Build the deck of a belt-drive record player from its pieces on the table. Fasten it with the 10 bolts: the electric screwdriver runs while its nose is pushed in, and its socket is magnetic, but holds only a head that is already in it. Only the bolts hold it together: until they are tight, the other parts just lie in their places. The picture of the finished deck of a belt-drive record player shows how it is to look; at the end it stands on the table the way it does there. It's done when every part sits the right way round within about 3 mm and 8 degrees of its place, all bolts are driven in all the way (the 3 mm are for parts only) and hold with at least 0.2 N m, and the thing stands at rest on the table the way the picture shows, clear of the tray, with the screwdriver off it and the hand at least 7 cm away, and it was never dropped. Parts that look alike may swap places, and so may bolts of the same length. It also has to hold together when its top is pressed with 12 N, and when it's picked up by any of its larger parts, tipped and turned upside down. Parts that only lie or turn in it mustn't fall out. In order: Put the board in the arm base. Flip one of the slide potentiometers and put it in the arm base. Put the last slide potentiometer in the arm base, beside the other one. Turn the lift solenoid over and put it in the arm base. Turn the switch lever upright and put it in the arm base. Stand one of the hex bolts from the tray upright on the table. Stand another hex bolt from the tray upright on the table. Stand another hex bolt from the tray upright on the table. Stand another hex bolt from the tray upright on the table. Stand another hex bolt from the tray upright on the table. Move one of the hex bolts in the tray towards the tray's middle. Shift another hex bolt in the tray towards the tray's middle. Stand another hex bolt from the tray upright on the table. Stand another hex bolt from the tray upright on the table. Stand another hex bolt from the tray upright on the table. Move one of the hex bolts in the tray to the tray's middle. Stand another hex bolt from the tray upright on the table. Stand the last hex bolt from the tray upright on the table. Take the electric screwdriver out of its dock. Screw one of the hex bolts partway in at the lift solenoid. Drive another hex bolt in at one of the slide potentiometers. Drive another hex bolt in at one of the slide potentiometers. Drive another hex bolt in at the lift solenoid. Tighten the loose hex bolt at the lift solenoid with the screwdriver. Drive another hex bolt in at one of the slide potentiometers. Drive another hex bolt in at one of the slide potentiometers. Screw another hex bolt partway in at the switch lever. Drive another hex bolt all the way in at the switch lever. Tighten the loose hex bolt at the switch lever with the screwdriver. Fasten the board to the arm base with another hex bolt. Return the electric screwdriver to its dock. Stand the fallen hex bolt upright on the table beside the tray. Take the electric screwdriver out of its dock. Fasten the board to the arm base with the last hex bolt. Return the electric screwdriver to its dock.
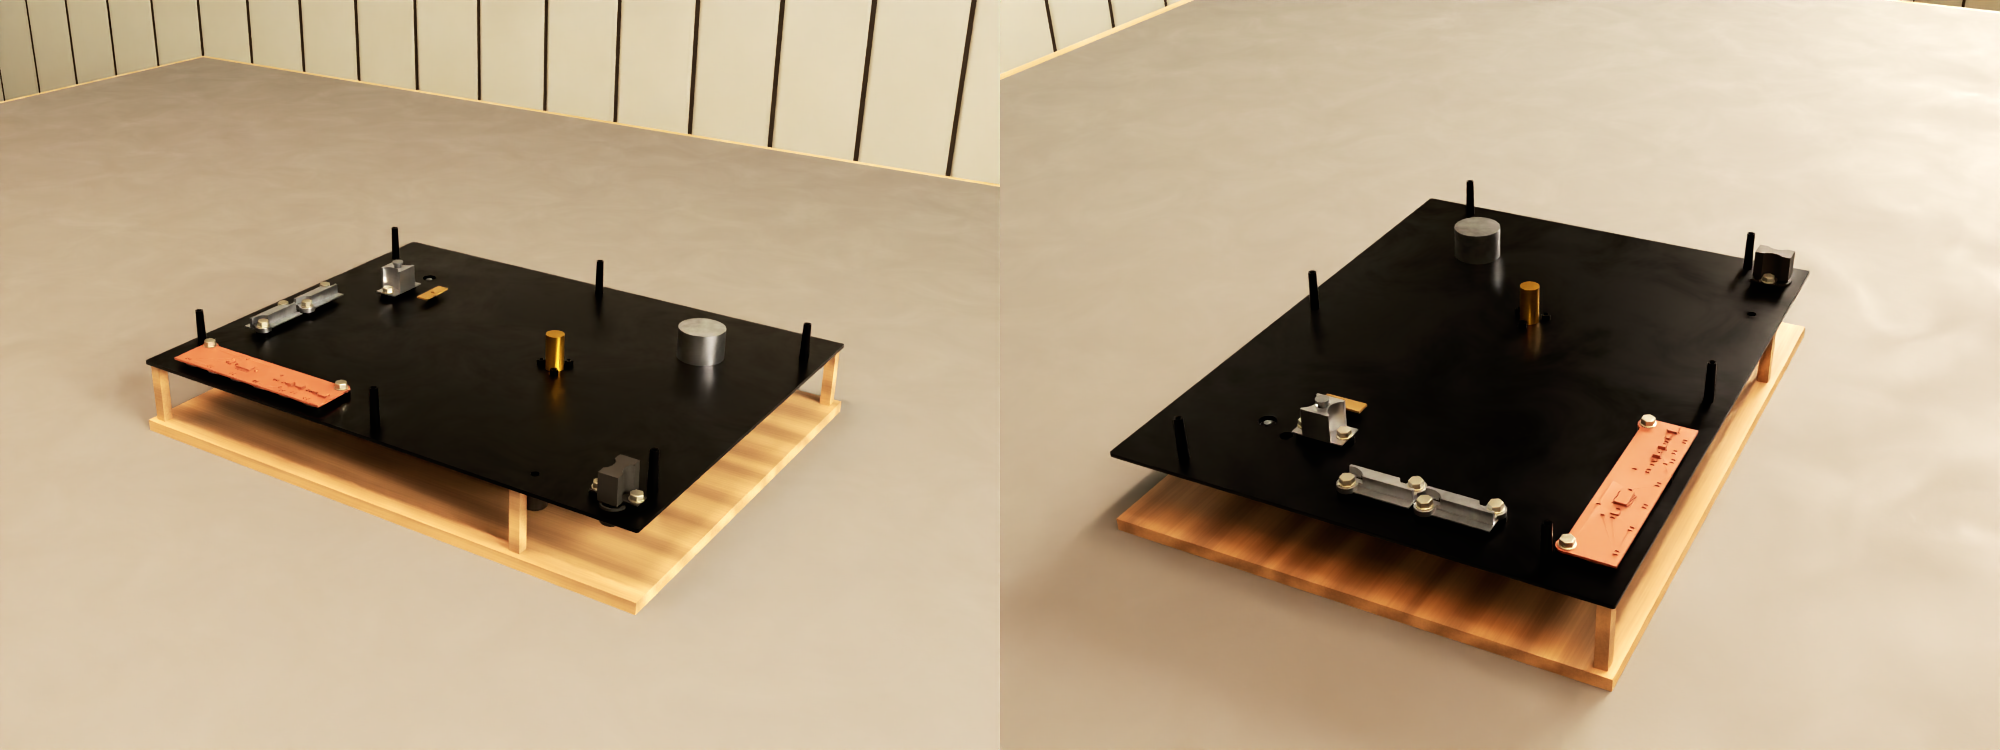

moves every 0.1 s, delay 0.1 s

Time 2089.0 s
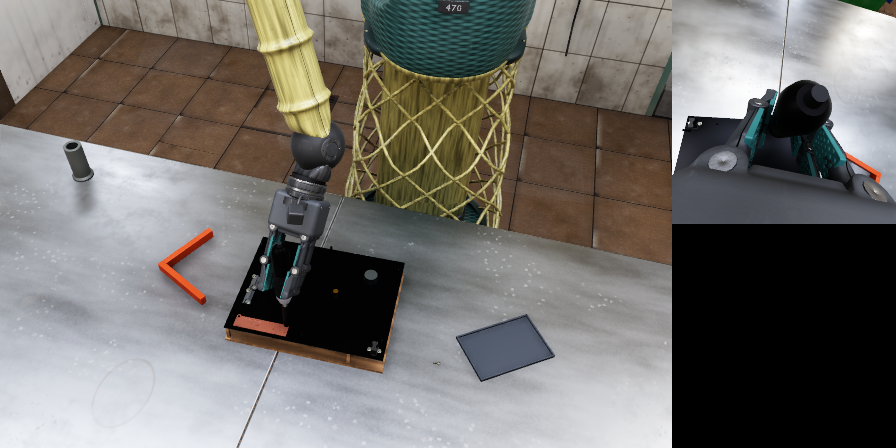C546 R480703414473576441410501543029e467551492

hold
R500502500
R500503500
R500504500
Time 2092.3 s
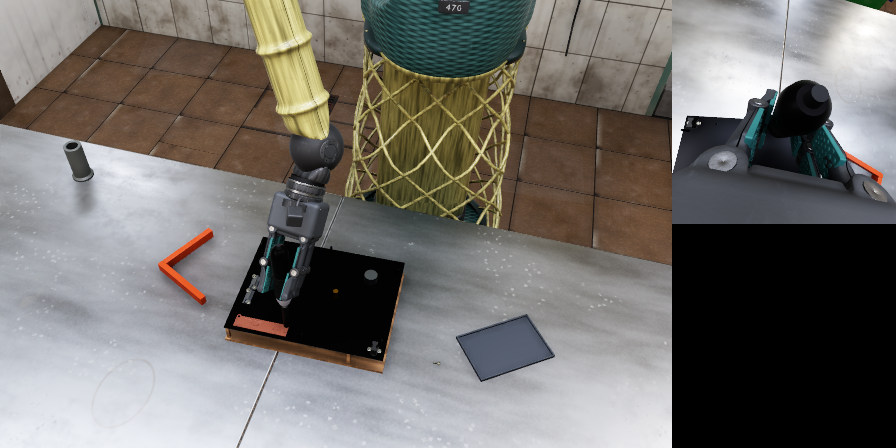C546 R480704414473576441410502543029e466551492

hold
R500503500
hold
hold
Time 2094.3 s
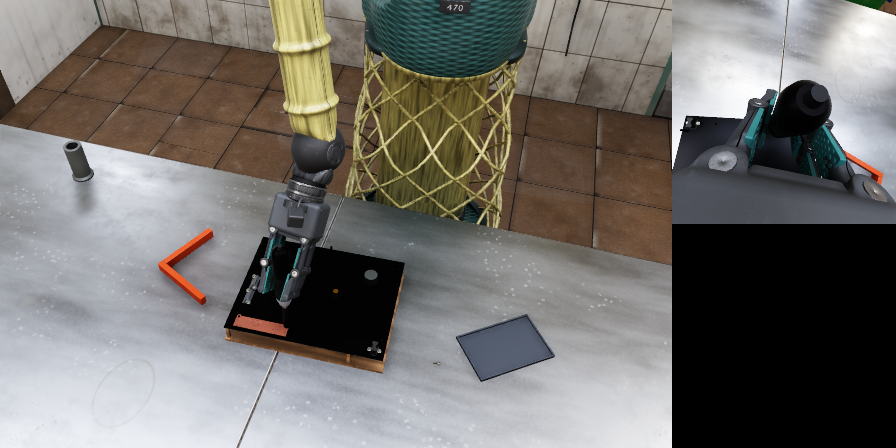C546 R480704414472576441410501544029e483548488

R495499502498500495500
R493500504497500493500
R491500505496500491500
R489500506496500490500
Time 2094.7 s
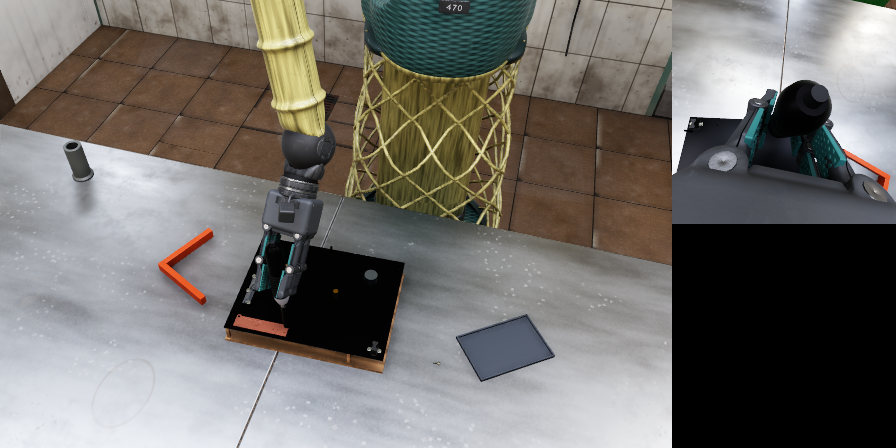C546 R478704415477575438410509543029e470549492

R489501506495500490500
R489501506495500490500
R490501505496500491500
R491501505496500492500
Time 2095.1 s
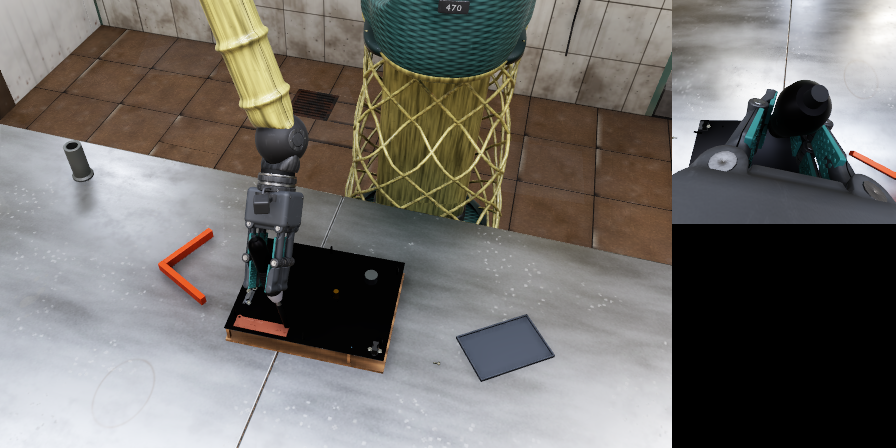C546 R473704418489572432413526542029e444556501

R495498504497501495500
R499495502
hold
hold
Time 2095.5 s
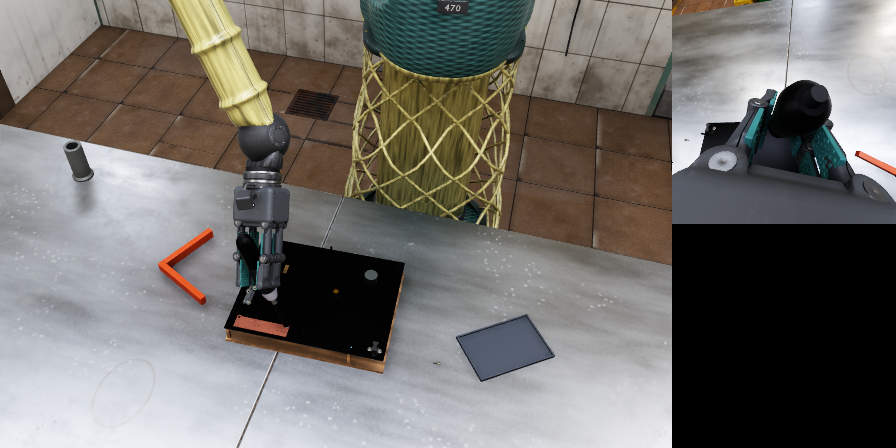C546 R470704419495570429416535541029e432561508

R500499501
hold
hold
hold
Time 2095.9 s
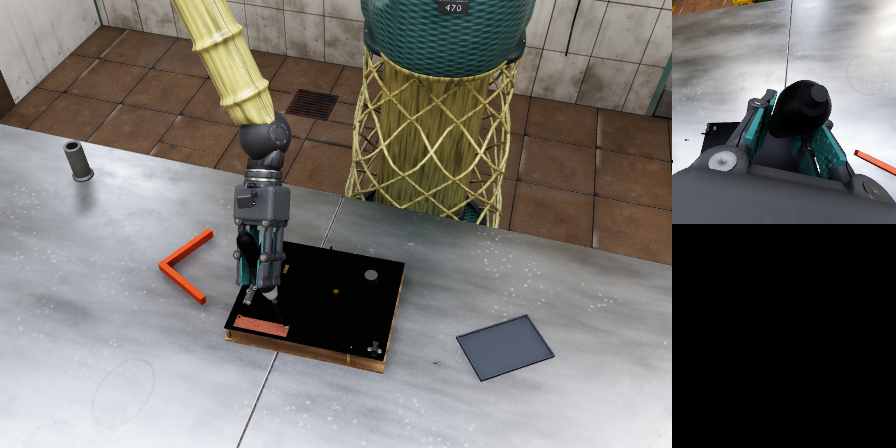C546 R470704419494570429416534541029e432561508

hold
hold
hold
hold
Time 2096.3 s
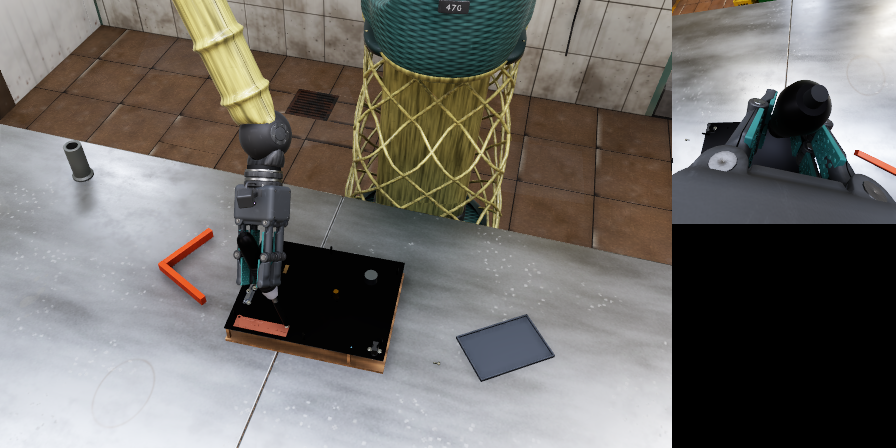C546 R470704419494570429416534541029e432561508

hold
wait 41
R501498500
R504491498502499503500
R508483496504499507500
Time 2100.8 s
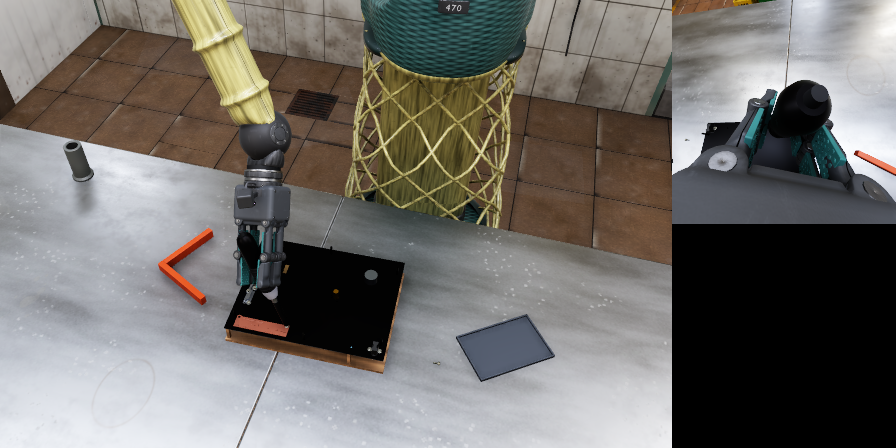C546 R470704419494570429416534541029e432561508

R513478494506500510500e556463485
R514476494506501512500e558464488
R508470497504501508500
R501468499
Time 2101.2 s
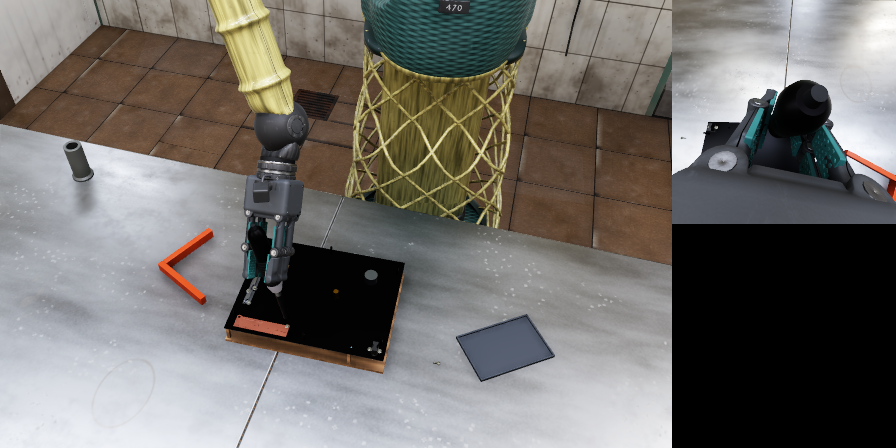C546 R475696417486574434412520542029e451548503

R498477501
hold
hold
R501500499
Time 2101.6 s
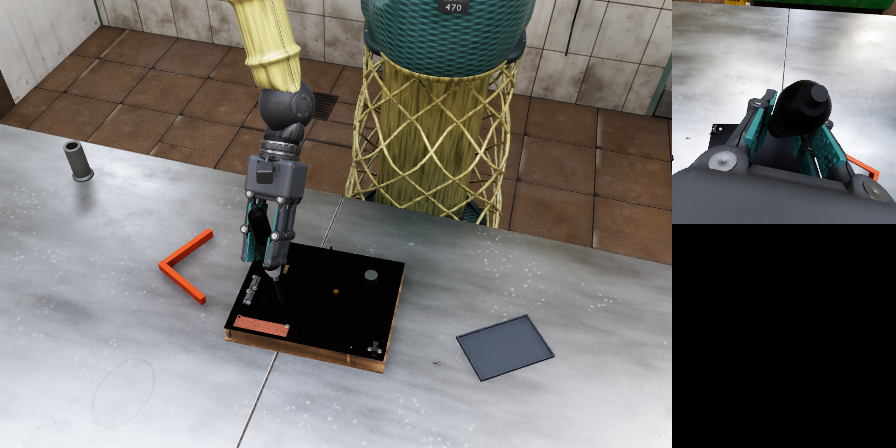C546 R475687417483575435412518543029e459539507

hold
hold
hold
hold
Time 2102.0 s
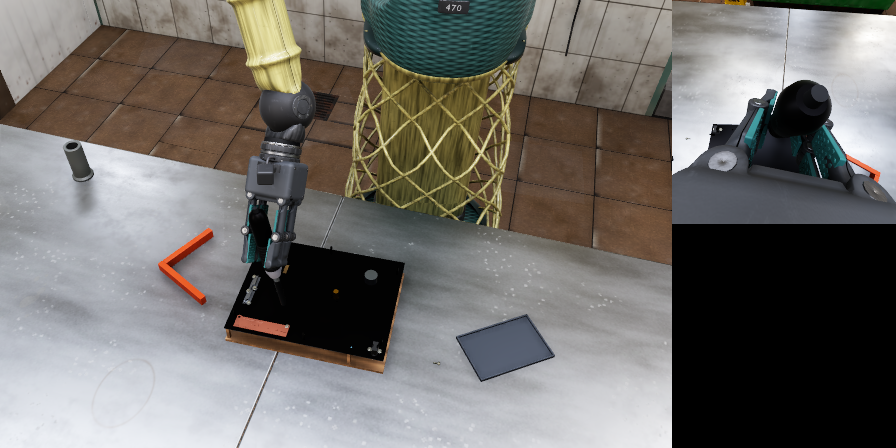C546 R475687417483575435412518543029e459539507

R498500501 B500500494
R491499506500501500500 B500500483
R479498513500503500500 B500500469
R468498519500505500500 B500500455
